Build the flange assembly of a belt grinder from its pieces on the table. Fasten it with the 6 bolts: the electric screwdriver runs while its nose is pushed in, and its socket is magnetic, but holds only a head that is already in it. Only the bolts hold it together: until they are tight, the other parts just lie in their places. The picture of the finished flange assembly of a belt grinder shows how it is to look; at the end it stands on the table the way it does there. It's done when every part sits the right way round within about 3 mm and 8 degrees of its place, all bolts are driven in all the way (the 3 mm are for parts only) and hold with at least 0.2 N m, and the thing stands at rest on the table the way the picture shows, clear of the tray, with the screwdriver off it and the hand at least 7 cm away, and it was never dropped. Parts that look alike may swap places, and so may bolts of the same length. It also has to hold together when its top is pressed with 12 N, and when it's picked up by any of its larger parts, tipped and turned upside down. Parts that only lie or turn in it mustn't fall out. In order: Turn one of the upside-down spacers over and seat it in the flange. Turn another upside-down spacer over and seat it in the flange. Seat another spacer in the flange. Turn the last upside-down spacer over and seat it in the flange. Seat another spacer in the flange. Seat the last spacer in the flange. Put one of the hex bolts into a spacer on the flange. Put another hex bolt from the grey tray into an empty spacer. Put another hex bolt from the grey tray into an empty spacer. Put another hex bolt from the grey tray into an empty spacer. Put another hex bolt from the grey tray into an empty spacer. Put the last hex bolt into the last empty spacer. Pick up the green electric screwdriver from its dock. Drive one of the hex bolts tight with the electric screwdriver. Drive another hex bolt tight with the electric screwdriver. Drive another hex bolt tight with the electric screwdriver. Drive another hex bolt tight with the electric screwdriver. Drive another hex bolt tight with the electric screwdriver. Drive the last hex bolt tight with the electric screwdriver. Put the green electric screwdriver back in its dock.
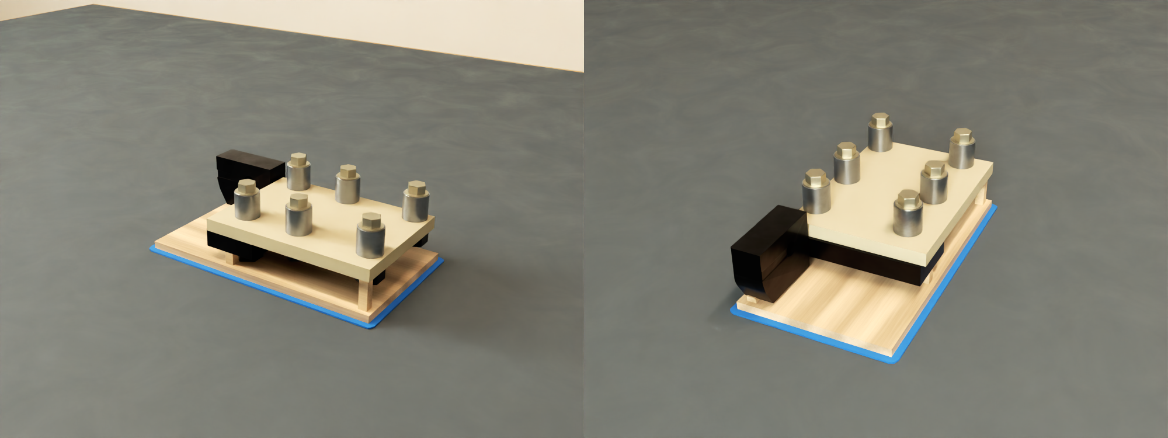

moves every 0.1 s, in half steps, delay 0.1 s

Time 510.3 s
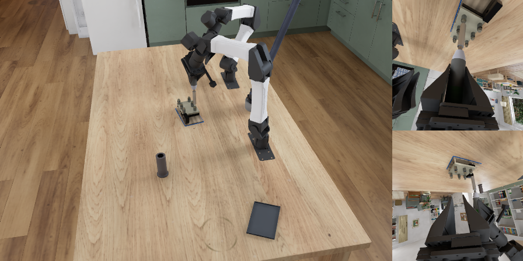C537 R500721679459568439581497442023 L487717638465579551418500443032

L470464561512476511500
L476490552511478508500
L480504539511486506500
L487494524513492509500
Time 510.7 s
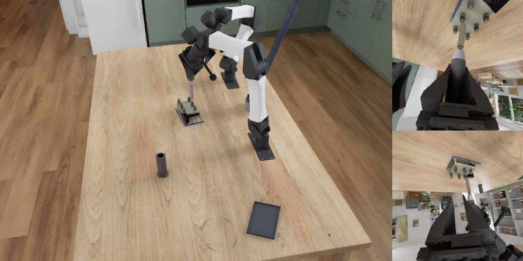C537 R500721679459568439581497442023 L485717645458578547426500433032

L491482517
L491474513510500512500
hold
hold
